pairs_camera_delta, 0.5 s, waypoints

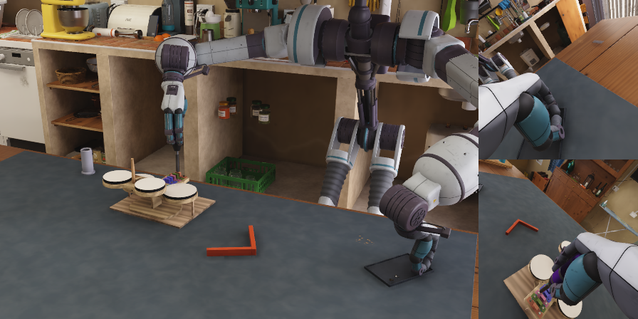R -192 -71 1734, 1 93 37, -11 37 -92, 25, tips 22 36 153, 34 81 154, 9 82 154. L 467 282 1427, 4 93 36, -58 32 -75, 0, tips 24 -49 134, 27 -68 136, 9 -54 93. Base. Camera 1547, 0 -93 -37

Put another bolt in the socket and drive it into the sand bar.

R: position x=+0 y=-1 z=+0 grip=-15 thumb thumb_x=+1 thumb_y=+27 thumb_z=-9 index index_x=-1 index_y=-10 index_z=-3 middle middle_x=+0 middle_y=-16 middle_z=-7 | L: position x=+0 y=-1 z=+1 rotation rx=+0.0 ry=+0.1 rz=+0.0 grip=+1 thumb thumb_x=+0 thumb_y=-2 thumb_z=-1 index index_x=+0 index_y=+3 index_z=-1 middle middle_x=+0 middle_y=+0 middle_z=-5 | base forward=+0 left=+0 turn_left=+0.0
